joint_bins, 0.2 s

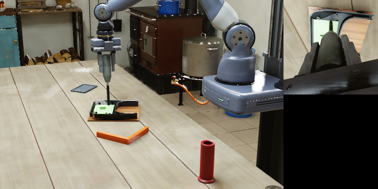R joints 27 44 75 2 62 -118, 518 -219 171, 0 4 -100, -100 0 0, 37. Torso joints 510. Base. Camera 999 1425 604, -34 -89 -30, -93 36 -1

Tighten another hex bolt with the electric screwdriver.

138 138 112 141 146 113 63 128 128 128 128
